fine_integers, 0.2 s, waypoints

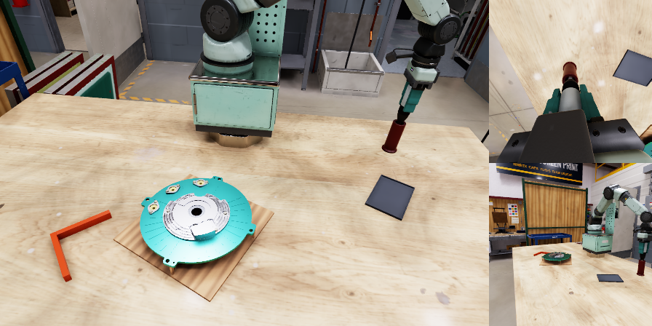R 24 519 167, 0 -1 -100, 100 -3 0, 35. Camera 916 107 600, -78 -6 -62, -11 99 3
2382,51904,16677,22444,21878,-16,3477

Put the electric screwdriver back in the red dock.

2381,51903,16277,22449,21880,-12,0
